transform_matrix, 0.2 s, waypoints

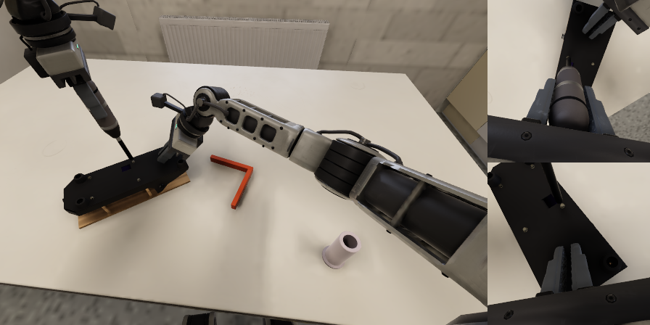R 499 161 78, 0 69 -73, 100 1 1, 8. L 497 243 237, 1 -2 -100, -91 -42 0, 35. Base. Head -6 50. Camera 116 -8 484, 64 -7 -77, -10 -99 0
right matrix: -0.015 1.000 -0.003 0.499 0.725 0.013 0.688 0.161 0.688 0.008 -0.725 0.078; gripper: 0.008
left matrix: 0.424 -0.906 0.007 0.497 -0.906 -0.424 -0.016 0.243 0.017 0.000 -1.000 0.237; gripper: 0.035
base: 0.000 0.000 0.000
head: -0.104 0.873

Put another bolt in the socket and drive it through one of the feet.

right matrix: 0.011 1.000 -0.005 0.499 0.736 -0.005 0.677 0.152 0.677 -0.011 -0.736 0.086; gripper: 0.009
left matrix: 0.494 -0.870 0.007 0.496 -0.869 -0.493 -0.041 0.246 0.039 0.015 -0.999 0.253; gripper: 0.025
